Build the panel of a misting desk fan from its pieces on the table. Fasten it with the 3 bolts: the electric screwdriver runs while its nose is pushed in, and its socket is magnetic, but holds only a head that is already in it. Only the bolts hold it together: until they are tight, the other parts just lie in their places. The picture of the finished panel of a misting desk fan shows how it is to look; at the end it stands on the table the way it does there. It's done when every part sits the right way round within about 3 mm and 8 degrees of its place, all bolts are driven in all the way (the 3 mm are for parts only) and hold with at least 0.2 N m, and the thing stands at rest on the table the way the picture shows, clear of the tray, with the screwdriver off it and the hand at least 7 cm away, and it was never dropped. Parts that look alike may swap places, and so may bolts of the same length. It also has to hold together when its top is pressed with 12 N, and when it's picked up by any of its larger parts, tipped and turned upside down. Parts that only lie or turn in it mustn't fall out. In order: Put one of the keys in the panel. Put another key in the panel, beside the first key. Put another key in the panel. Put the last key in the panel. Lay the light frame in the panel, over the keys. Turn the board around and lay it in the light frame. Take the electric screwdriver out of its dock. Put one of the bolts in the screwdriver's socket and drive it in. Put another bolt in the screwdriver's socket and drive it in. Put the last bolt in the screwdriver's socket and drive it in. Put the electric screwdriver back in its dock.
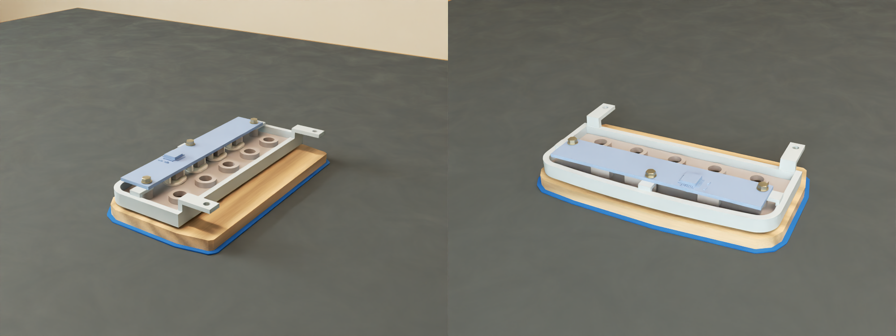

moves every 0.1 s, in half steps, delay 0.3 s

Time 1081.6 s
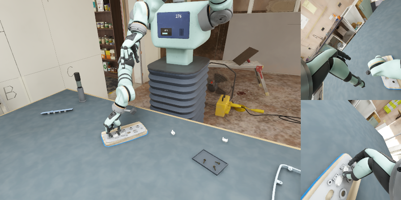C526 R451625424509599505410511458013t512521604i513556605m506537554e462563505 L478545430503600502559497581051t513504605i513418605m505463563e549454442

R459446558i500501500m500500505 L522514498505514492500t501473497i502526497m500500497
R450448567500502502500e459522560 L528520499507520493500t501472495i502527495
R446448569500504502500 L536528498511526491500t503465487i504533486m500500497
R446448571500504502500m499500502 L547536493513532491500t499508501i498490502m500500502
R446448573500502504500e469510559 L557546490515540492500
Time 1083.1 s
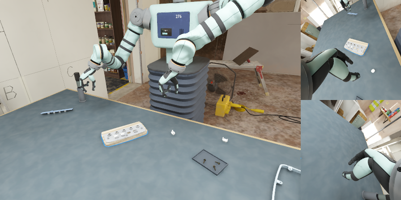C526 R413585471504600500407504464015t513520604i513559605m505536562e443572547 L519578423526595516596473499020t512483604i513438606m505463562e590489416

R448444569500504502500e478482532 L575554492502530514500
R448448569500504504500 L576556490498528514500
R455460559 L576556488496526514500
R465474544 L574556490496524514500
R477488528 L576556488494524513500e536534522
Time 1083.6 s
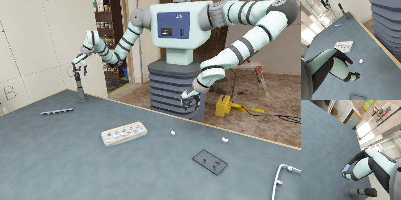C526 R399570491502600499406501467015t513520604i513559605m505536562e438569558 L540595421519597514594487467020t512483604i513438606m505463562e609507419

R491500513 L580556487491524513500
R497504506 L582552489489522511500
R500500502500502502500 L579550491489522509500
L567544493491522509500
L553538496491516507500
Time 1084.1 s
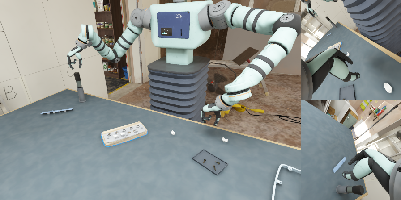C526 R391565501501600499405500468015t513520604i513559605m505536562e435566564 L560611417508599507584497446020t512483604i513438606m505463562e621518425

L534530498494510503500
L516520500
L506510501498502500500
hold
hold
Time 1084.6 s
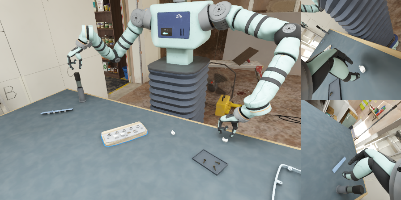C526 R391565501500600499405499469015t513520604i513559605m505536562e435566565 L577623414501600499575499433020t512483604i513438606m505463562e627525430

hold
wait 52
L500502504
L502508504t500499500i500501500
L501514506502498500500
L499518508
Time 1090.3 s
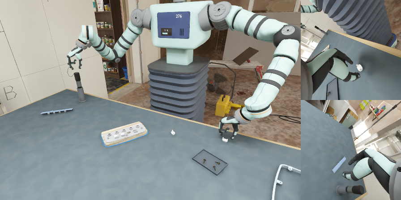C526 R391565501500600499405500469015t513520604i513559605m505536562e435566565 L577625414501600498574498433020t512483604i513438606m505463562e627526431

L499518508502498502500
L499512508
L502506504
L502500502500500500500
hold
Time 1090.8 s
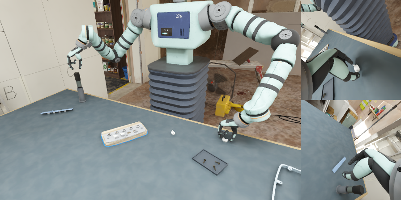C526 R391565501500600499405500469015t513520604i513559605m505536562e435566565 L577630416500600500575500434019t513483604i513439606m505463562e626531431

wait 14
Lt500496500i500505500
Lt500495500i500506500
Li500506500
Lt500496500i500506500
Lt500496500
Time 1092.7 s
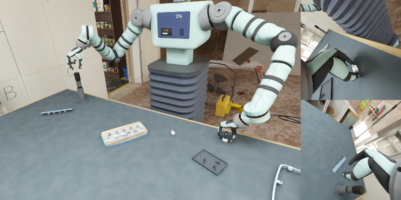C526 R391565501500600499405500469015t513520604i513559605m505536562e435566565 L578631416500600501575500434018t513482604i513440606m505463562e626531432

Lt500498500i500502499
Lt500497499i500505498m500500499
L500498502t500494498i501508497m500500497
Li501508498
Lt501493498m500500497
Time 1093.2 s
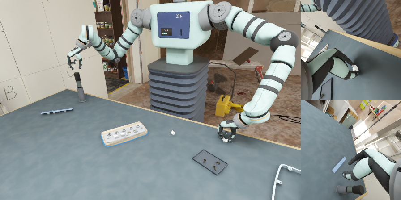C526 R391565501500600499405500469015t513520604i513559605m505536562e435566565 L577631416500600501575500434010t513477605i513446606m505463562e626531432

Lm500500497
hold
Lm500500497
hold
Lm500500498
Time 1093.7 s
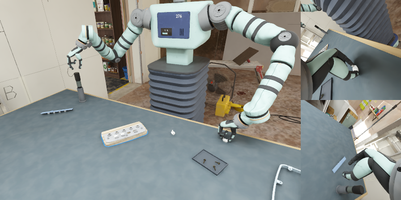C526 R391565501500600499405500469015t513520604i513559605m505536562e435566565 L577631416500600501575500434010t513477604i513447605m505463559e626531432

Lm500500498
hold
hold
hold
Lt500493499
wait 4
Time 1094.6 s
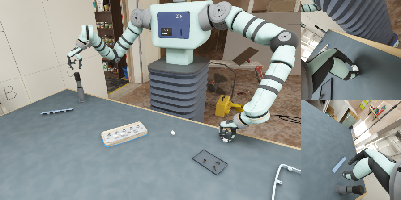C526 R391565501500600499405500469015t513520604i513559605m505536562e435566565 L577631416500600501575500434010t513477604i513447605m506463554e626531432

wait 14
L500496502
L500490502
L498480502500500498500
L487466505499498494500
L473454507497496490500
L457444509498492486500
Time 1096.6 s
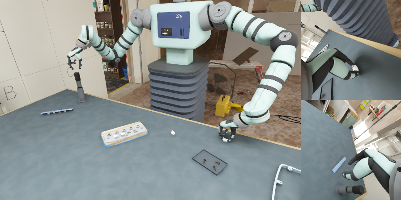C526 R391565501500600499405500469015t513520604i513559605m505536562e435566565 L577630416500600501575500434010t513477604i513447605m506463554e626531431

L442440512496488483500
L428442510492484483500
L419450509489482487500
L410464510489478491500
R502498502 L406478510488474497500
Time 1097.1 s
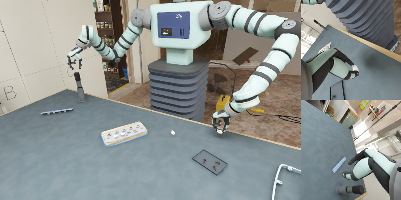C526 R391565501500600499405499469015t513520604i513559605m505536562e435566565 L568618418511599498578490439010t513477604i513447605m506463554e624520427

L406488510488472501500
L406494510487472505500i501506499
L402496511487470509500
L402498513489470513500
L406500514490470517500i501507498
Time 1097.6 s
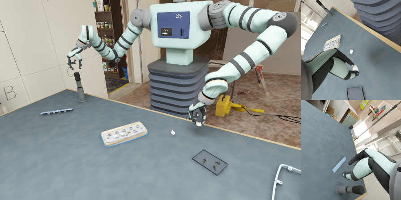C526 R391565501500600499405500469015t513520604i513559605m505536562e435566565 L544610420520597490588477459010t513477604i513447605m506463554e610515419

L408500512492470519500
L410500512494470519500
L414500515496470522500
L416504513495472524500
L420510513497474526500
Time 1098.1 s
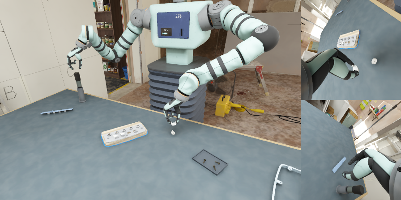C526 R390565501500600499405500469015t513520604i513559605m505536562e435566565 L516610423512598485598486487009t512477604i513447606m505463554e596526418

L426522516499474526500
L430532516499474526500
L432536517501474526500
L436532517503476528500
L440524518503478528500
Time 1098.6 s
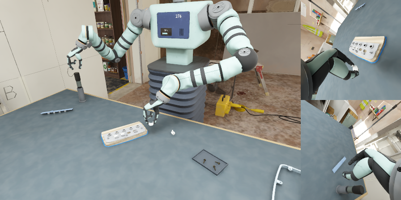C526 R390565501500600499405500469015t513520604i513559605m505536562e435566565 L492613427494599485599508513009t512477604i513447606m505463554e586547426

L444516516503480526500e467556565
L456514513504482523500
L471516509502488516500
L488518503501492508500
L500514500t501493498
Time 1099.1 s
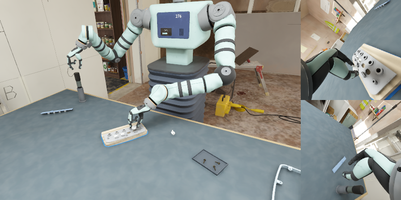C526 R390565501500600499405500469015t513520604i513559605m505536562e435566565 L472620432473595485589531534009t512477604i513447606m505463554e576566443

L504508500500498502500
hold
hold
hold
hold
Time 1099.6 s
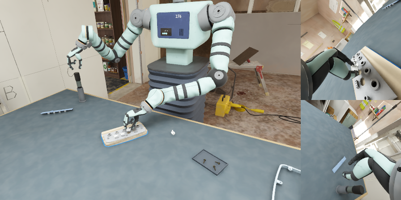C526 R390565501500600499405500469015t513520604i513559605m505536562e435566565 L467624433466593485584537539009t513477604i513447606m505463554e573571451

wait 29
L502500500498500504500
L504506498495500508500
L504508500497500508500
L504506500
L504504500
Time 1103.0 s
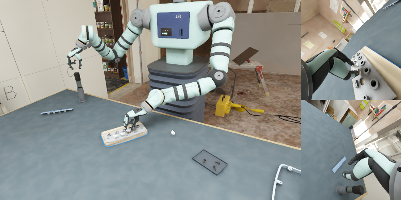C526 R390565501500600499405500469015t513520604i513559605m505536562e435566565 L468624433465592484584538539009t513477604i513447606m505463554e573572452

hold
L502500502
L504500502
L504498502500500498500t501494499
L502498500503500494500
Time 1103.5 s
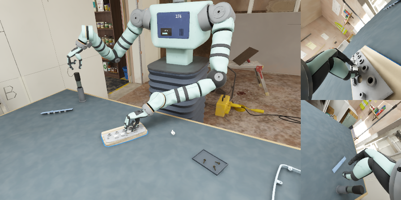C526 R390565501500600499405500469015t513520604i513559605m505536562e435566565 L468626433462591483582541539009t513476604i513447606m505463554e574573454

L500498500505500489500
L498500498508500483500
L498500498510500481500
L496500498510500479500
L496500496508500481500
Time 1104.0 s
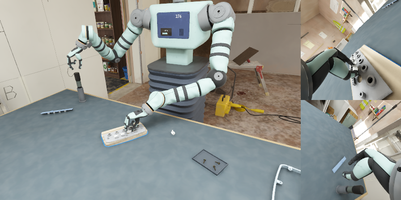C526 R390565501500600499405500469015t513520604i513559605m505536562e435566565 L468626433467593485584537540009t512476604i513446606m505463554e572572452

L498498498506500485500
L500498500505500490500
hold
hold
hold
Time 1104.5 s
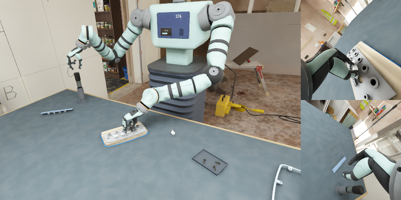C526 R390565501500600499405500469015t513520604i513559605m505536562e435566565 L467627432484598492589518542009t513476604i513446606m505463554e566565445

hold
hold
hold
hold
hold
hold
